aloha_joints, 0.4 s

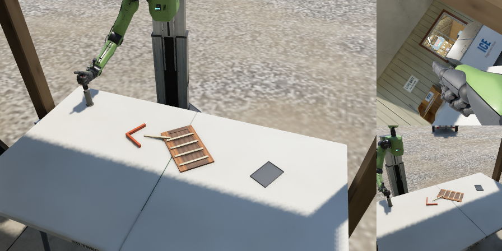R joints 8 28 63 30 118, 607 -363 203, 77 62 14, 61 -78 11, 0, tips 65 95 80, 23 35 61, 5 31 57, -11 29 54. Torso joints 764. Base. Camera 2078 435 1197, -75 -11 -65, -13 99 -1
[0.135, 0.489, 1.102, 0.517, 2.054, 0.00, 0.065, 0.095, 0.080, 0.023, 0.035, 0.061, 0.005, 0.031, 0.057, -0.011, 0.029, 0.054, 0.764, 0.000, 0.000, 0.000]

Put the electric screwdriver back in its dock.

[0.135, 0.486, 1.091, 0.528, 2.052, 0.00, 0.064, 0.095, 0.080, 0.022, 0.039, 0.060, 0.005, 0.036, 0.056, -0.011, 0.032, 0.051, 0.764, 0.000, 0.000, 0.000]
